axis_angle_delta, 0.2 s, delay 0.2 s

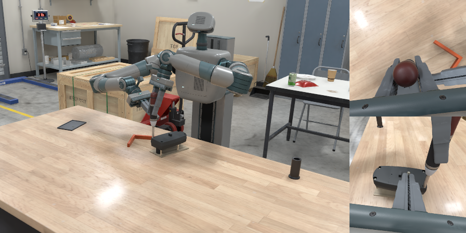R 550 62 155, 15 86 -49, 98 -20 -5, 2. L 619 93 207, 31 -11 -94, -34 -94 0, 33. Camera 1917 1129 730, -78 -54 -31, -58 81 3

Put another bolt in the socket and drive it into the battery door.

right position: 0.6 5.5 -5.6; rotation: 0.25 -0.84 0.48 3.4; gripper: 0.0
left position: 0.0 0.1 -0.8; rotation: 0.76 0.64 -0.10 0.4; gripper: 1.5
